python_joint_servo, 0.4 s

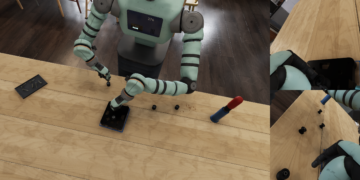R joints 28 27 -10 128 108 -125 17, 385 -125 850, 0 0 -100, 18 98 0, 21, tips 13 16 105, 12 63 106, 6 37 62. L joints 54 26 -42 101 64 -90 49, 520 3 821, -1 0 -100, -76 65 1, 2, tips 14 -28 104, 13 -48 105, 6 -38 53. Torso joints 191. Base. Camera 846 158 1554, -53 -12 -84, -32 94 7
right.servo_j([0.493, 0.478, -0.178, 2.233, 1.878, -2.189, 0.290])
right.gripper.move(0.021)
right.move_thumb(0.013, 0.016, 0.105)
right.move_index(0.012, 0.063, 0.106)
right.move_middle(0.006, 0.037, 0.062)
left.servo_j([0.948, 0.457, -0.732, 1.771, 1.109, -1.573, 0.857])
left.gripper.move(0.002)
left.move_thumb(0.014, -0.028, 0.104)
left.move_index(0.013, -0.048, 0.105)
left.move_middle(0.006, -0.038, 0.053)
torso.move(0.191)
base.move(0.000, 0.000, 0.000)

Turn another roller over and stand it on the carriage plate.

right.move_thumb(0.012, 0.016, 0.105)
right.move_middle(0.006, 0.036, 0.061)
left.servo_j([0.926, 0.458, -0.739, 1.776, 1.054, -1.534, 0.836])
left.gripper.move(0.000)
left.move_thumb(0.014, -0.033, 0.102)
left.move_index(0.014, -0.042, 0.103)
